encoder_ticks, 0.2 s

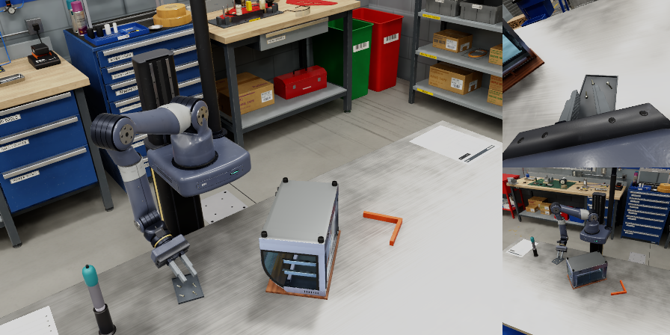R joints 61 79 105 114 60 -4, 395 -231 36, 85 12 -52, 14 -99 0, 27. Torso joints 590. Base. Camera 1556 -665 1088, -75 44 -50, 55 83 -9
2738,2944,3248,3339,2736,1999,27,590,0,0,2048

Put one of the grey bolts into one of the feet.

2729,2954,3252,3374,2744,1986,20,590,0,0,2048
